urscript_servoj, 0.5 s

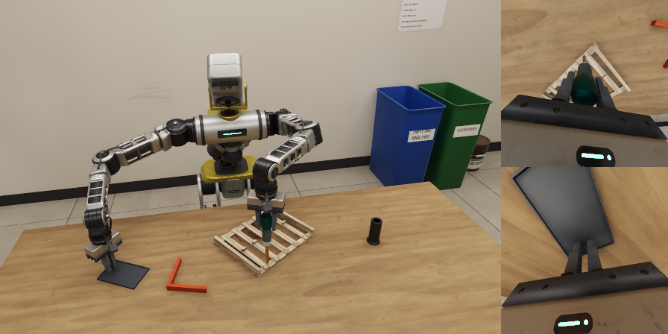R joints 68 68 -76 74 -96 81 -45, 455 -484 21, 0 1 -100, 77 -64 0, 11. L joints 105 9 -102 56 -72 90 24, 552 53 190, 0 0 -100, -37 -93 0, 37. Torso joints 329. Base. Camera 1445 -112 931, -86 12 -50, 15 99 -4
servoj([1.1787, 1.1892, -1.3296, 1.2906, -1.6695, 1.4092, -0.7860]) # right
rq_move(229) # right
servoj([1.8251, 0.1497, -1.7863, 0.9782, -1.2587, 1.5767, 0.4228]) # left
rq_move(170) # left
set_torso([0.329])
set_base([0.000, 0.000, 0.0000])

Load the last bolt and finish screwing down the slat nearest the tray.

servoj([1.1677, 1.1817, -1.3324, 1.2800, -1.6707, 1.3952, -0.7802]) # right
rq_move(247) # right
servoj([1.8181, 0.1488, -1.7886, 0.9819, -1.2623, 1.5690, 0.4268]) # left
rq_move(192) # left
set_base([0.000, 0.000, -0.0005])
